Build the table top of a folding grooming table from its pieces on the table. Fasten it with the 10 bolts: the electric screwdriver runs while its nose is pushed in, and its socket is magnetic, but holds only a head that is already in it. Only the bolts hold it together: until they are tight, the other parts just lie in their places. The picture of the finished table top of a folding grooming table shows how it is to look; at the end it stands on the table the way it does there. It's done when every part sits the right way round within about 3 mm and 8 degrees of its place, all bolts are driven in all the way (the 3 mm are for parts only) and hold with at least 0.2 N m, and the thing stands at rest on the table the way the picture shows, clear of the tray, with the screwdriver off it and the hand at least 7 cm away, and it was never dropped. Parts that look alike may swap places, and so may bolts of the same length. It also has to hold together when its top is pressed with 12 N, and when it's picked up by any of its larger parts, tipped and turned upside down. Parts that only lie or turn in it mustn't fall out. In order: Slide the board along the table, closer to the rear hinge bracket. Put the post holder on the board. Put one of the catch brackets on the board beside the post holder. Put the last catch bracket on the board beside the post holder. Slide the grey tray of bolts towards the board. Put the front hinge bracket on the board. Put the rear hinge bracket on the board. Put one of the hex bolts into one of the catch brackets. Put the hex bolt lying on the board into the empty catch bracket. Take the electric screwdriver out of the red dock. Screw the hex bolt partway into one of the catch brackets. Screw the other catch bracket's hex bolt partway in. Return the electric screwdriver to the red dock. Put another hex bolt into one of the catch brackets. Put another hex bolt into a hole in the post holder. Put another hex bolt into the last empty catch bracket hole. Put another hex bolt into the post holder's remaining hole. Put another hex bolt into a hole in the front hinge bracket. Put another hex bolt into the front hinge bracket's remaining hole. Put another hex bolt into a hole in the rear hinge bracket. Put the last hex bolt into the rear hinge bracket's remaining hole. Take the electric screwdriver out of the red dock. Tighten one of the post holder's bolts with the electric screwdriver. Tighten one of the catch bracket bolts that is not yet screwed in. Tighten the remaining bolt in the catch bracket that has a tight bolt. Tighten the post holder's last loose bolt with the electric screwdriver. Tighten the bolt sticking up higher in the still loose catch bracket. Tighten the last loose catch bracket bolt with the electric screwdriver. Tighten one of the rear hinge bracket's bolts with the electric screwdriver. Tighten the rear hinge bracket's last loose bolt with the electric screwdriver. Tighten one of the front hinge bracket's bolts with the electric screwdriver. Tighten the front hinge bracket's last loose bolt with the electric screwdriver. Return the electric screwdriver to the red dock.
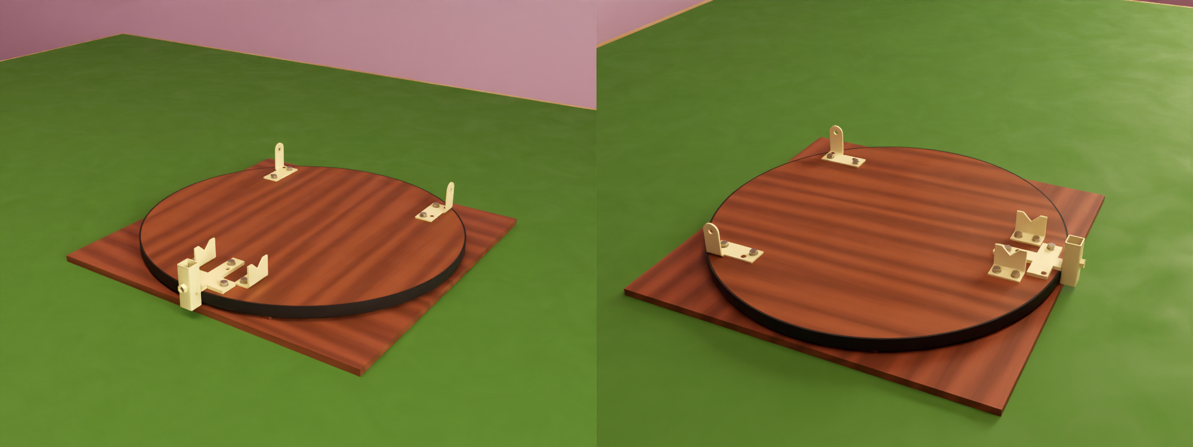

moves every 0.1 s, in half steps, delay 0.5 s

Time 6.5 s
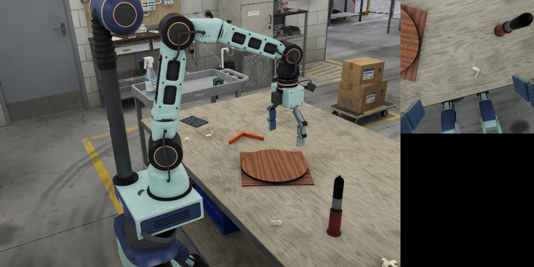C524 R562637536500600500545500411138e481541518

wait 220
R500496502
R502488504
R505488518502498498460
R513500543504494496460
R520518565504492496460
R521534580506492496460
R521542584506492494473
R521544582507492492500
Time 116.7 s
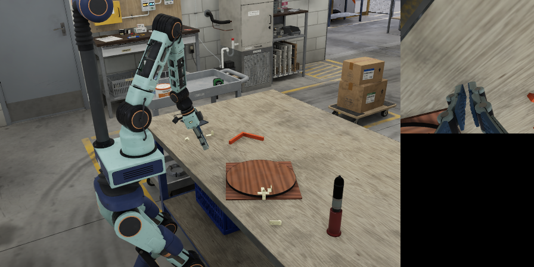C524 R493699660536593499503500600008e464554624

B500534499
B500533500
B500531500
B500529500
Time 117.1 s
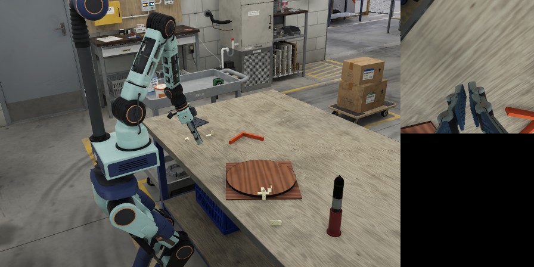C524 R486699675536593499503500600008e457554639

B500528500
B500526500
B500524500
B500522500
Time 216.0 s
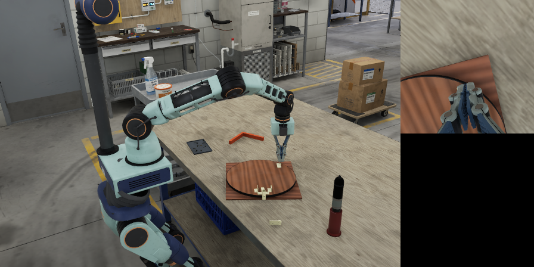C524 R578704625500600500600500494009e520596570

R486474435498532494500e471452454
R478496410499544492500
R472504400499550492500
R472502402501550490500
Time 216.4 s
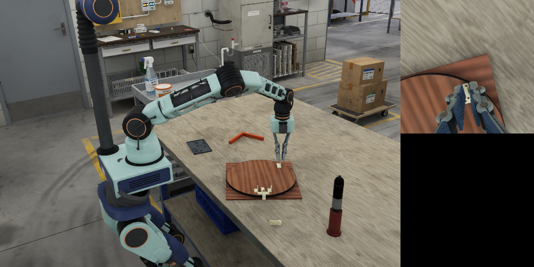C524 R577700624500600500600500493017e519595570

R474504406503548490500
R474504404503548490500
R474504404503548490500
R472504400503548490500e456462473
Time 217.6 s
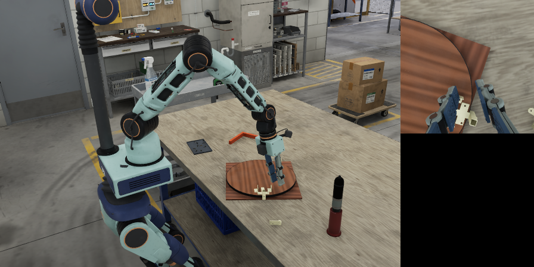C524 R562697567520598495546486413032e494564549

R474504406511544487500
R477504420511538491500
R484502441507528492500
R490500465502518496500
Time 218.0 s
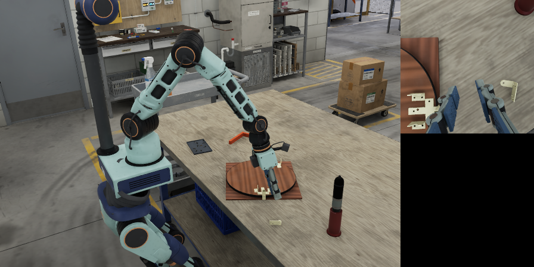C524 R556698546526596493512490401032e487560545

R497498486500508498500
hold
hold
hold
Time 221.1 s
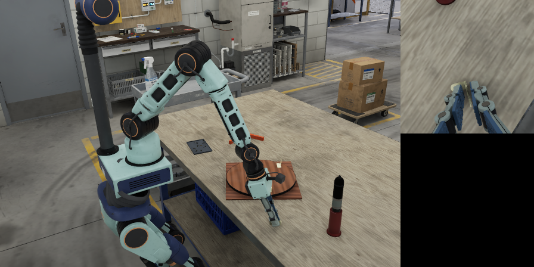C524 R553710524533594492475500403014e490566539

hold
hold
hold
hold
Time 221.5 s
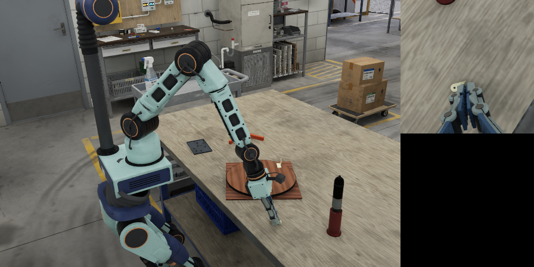C524 R553710524533594492475500403001e490566539

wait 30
R500492500
R500482500
R500464504502500500500
R497452508506502502500
R491458519516508505500e440490442
R484476531525514510500
R484488537531514510500
R483496541533514512500
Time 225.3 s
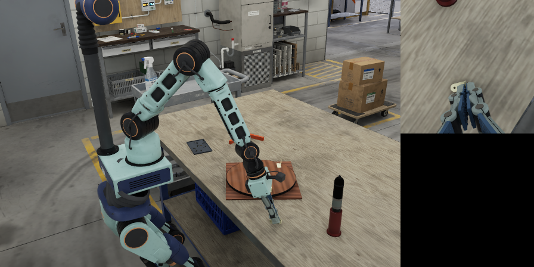C524 R553708524533594492475500403001e489564539

R481500541533516512500
R483500541531516514500
R481500541531516514500
R481500541531516514500
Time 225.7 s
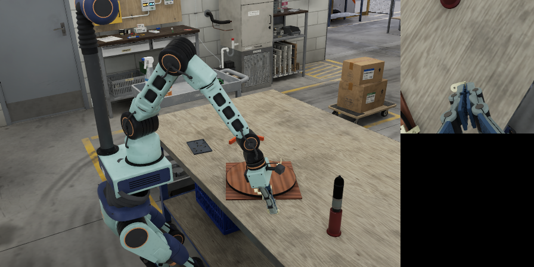C524 R551700528529596499470508405001e478562530

R481498541531514516500
R481498541529514518500
R483500541529514518500e496538466
R481500543529514518500
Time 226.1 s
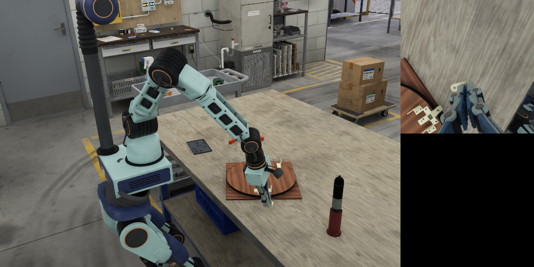C524 R547699537521596519457526414001e472567518

R481500539529514520500
R483500541527514520500
R481502541527514522500
R481502541527512522500
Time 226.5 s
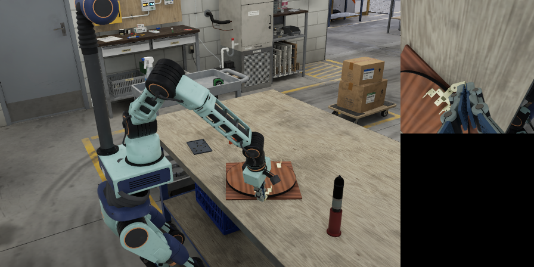C524 R543699546513592537444538426001e470574510

R481502541527512524500
R481502541527512524500e509546479
R481500541525510524500
R481500541525510524500
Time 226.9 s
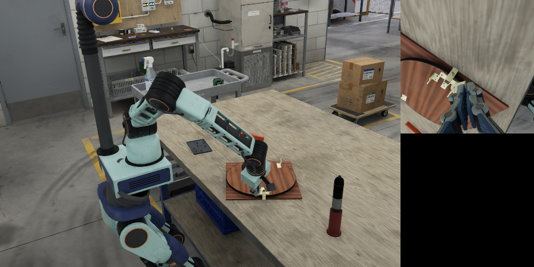C524 R539699555505584555431543442001e471581504

R481500543524510526500
R481502543526508526500
R481502541524506526500e513552485
R479502543524506528500
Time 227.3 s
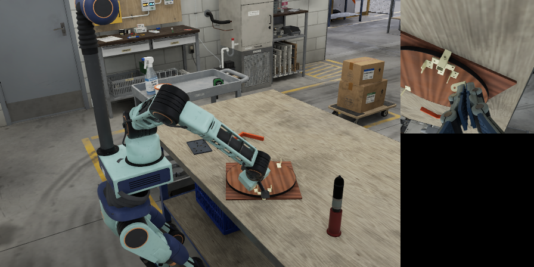C524 R535699564498571570419540457001e473590500

R481502543522506528500
R481504543522506528500
R481506541522504528500
R481508541522504528500
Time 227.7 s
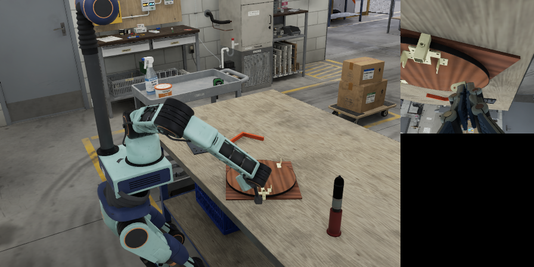C524 R531698573491556582410530469001e476599497

R486520535519504523500
R488530525513502517500
R493532514507500509500
R496526506e504530500
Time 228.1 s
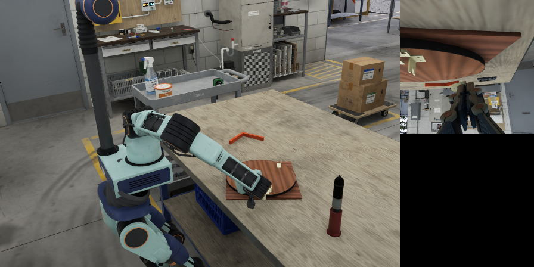C524 R527699583485539591404516477001e479610496

R500516500
hold
R500502500
R500502500
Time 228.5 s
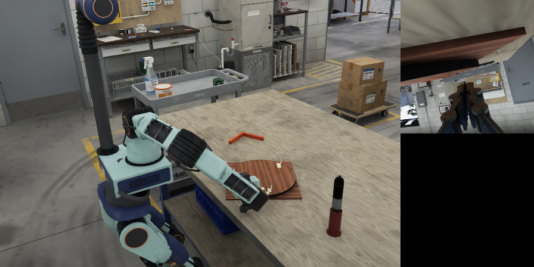C524 R524702590482523596402502481001e483622496

hold
hold
hold
hold
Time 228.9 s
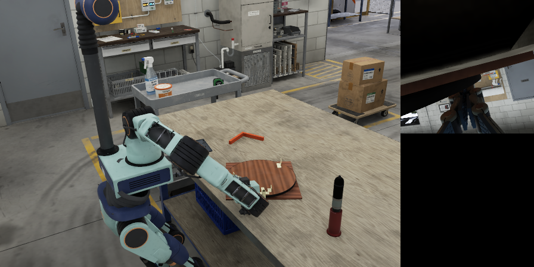C524 R523706591481521596402501481001e484627496

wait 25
R500502500500500500514
R500502500500500500508
hold
hold
R500498498
R502498494
R503496486
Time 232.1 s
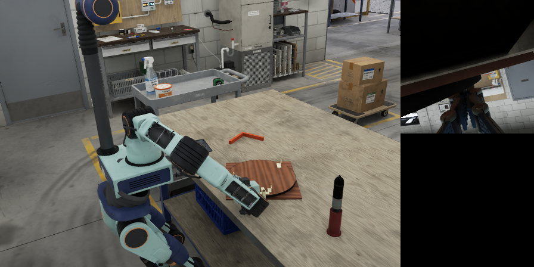C524 R523706591481521596402501481009e484627496

R506488476
R506478472498498498500
R505462486489492489500
R506454502479484479518
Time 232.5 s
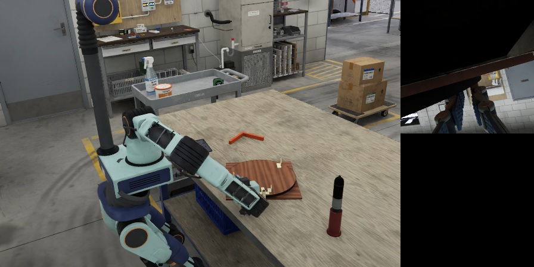C524 R523706590481521596402501481014e484627496

R507462512470472466500
R511478515465462460500e531406548
R513486517463454459500
R511490519466450464500
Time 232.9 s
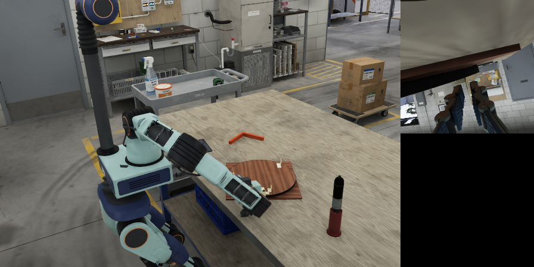C524 R524703586481523595402502480014e483624495

R511494519468444470500
R511496517470440474500
R513496519471436480500e558468594
R513498521475434486500
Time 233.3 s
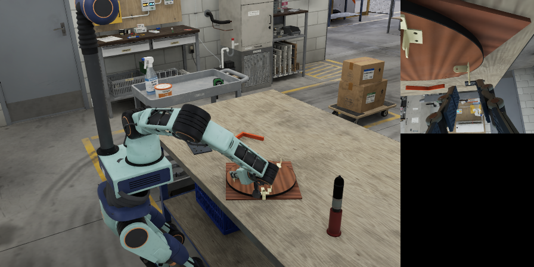C524 R526696588470550581412519456032e487604502

R513500521476434494500
R511500521478434501500
R511500521482436507500
R509502519485442509500e548540589
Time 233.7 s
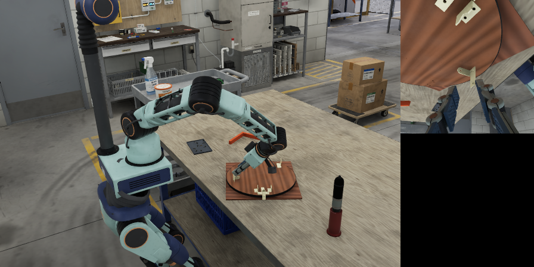C524 R528695592455574550445521419032e498590520

R505502514489456509500
R501502508493474508500
R500502502496488504500
hold
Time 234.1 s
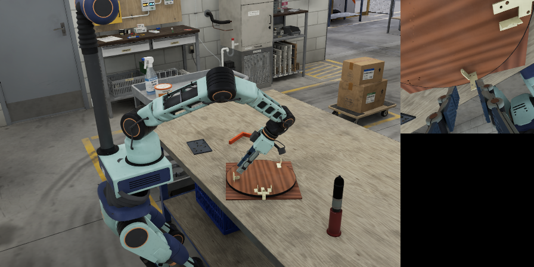C524 R530695596442581511491507401032e511589542

R500500500500500500500
hold
hold
hold
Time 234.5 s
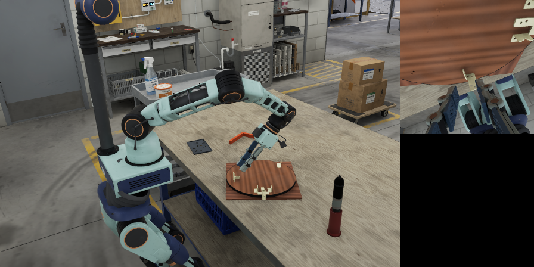C524 R532695598438577488519500402032e518596557

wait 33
R498504500500500500482
R490528499
R482550499500500502500
R480548497
R482536497
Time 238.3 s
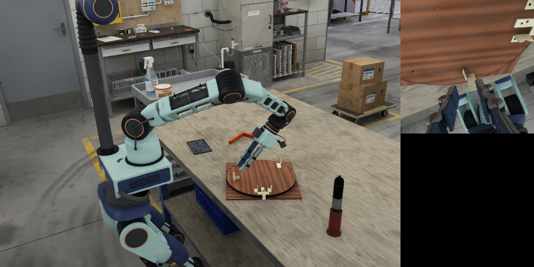C524 R532695598437577487520500402032e519596558

R488518497
hold
R500500500
hold
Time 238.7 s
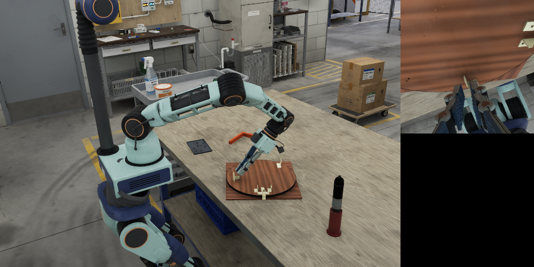C524 R529702598437576487520500402014e520599558

R500500500502500500486
hold
R500500500
hold
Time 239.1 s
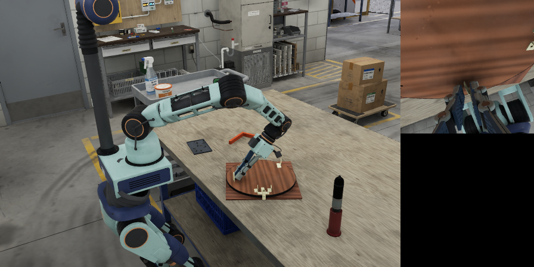C524 R527705597437576487520500402014e520600557

hold
hold
hold
hold
hold
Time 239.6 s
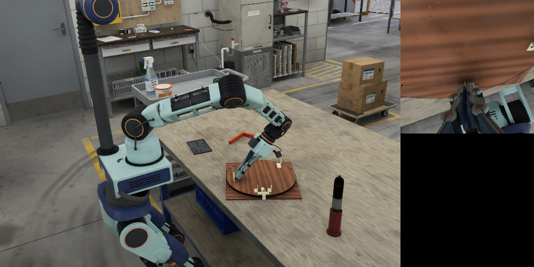C524 R527705597437576488520501402001e520600557

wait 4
Re499490512
Re496474534
Re493466550
Re492468554
R500500500e492470554
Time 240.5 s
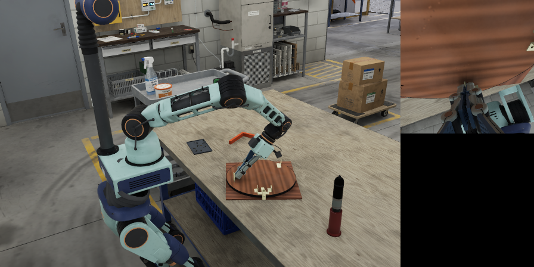C524 R527705597437576488520501402000e520600557

Re490474555
Re490478555
Re488482553
hold
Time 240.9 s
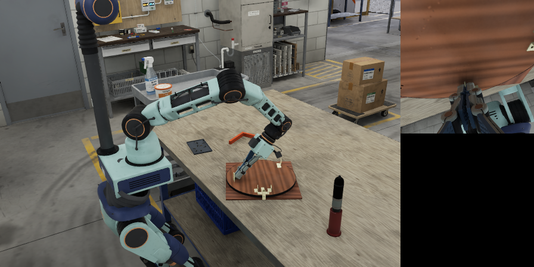C524 R527705597436576488519501402000e519596563

R500500500498500500500
hold
hold
hold
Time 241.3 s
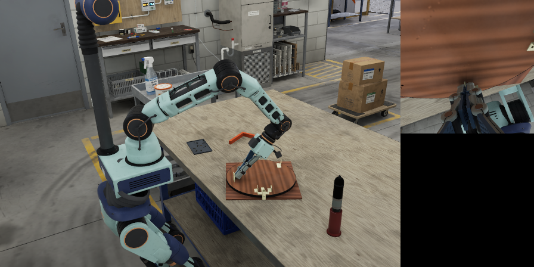C524 R527705597437576488519501402000e518591575

hold
hold
hold
hold
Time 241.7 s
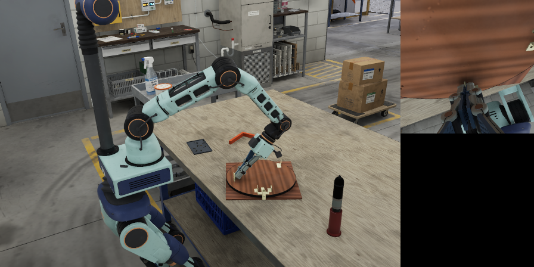C524 R527705597437577488519500402000e517589579

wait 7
R500496500
R500488500498500498500
R504480504497502492500
R511478509491506481500
R515480511488508473500
R517484513486508469500
R517486515484510467500
R517490513484510467500
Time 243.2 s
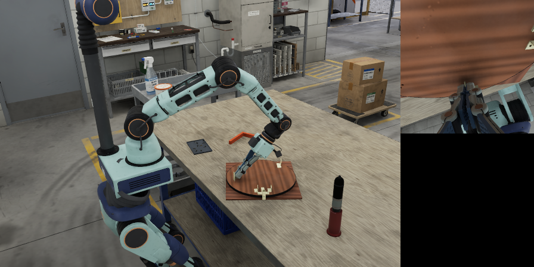C524 R527704597437577487519500402000e516588579

R517492513486510467500
R517494513488510467500
R517494513488510467500
R517496513488512465500
